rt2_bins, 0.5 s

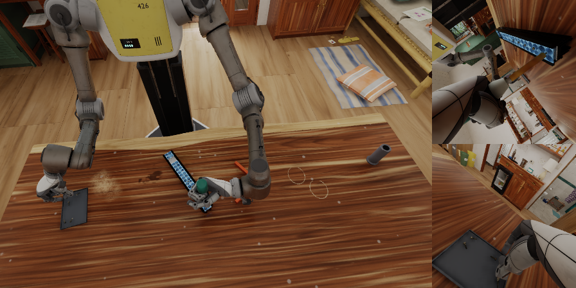R 573 -376 35, 6 9 -99, 24 -97 -7, 0, tips 18 39 122, 19 62 124, 7 47 80, -11 44 71. L 713 126 171, 60 -80 -6, 80 60 3, 0, tips 22 -63 116, 22 -40 73, 6 -39 73, -10 -36 66. Base. Camera 954 203 869, -56 4 -83, 11 99 -2

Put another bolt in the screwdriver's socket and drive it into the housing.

0 128 128 128 128 128 128 255 128 128 128 128 128 128 128 128 128 128 128 128 128 128 128 128 128 128 255 128 128 128 128 128 128 128 128 128 128 128 128 128 128 128
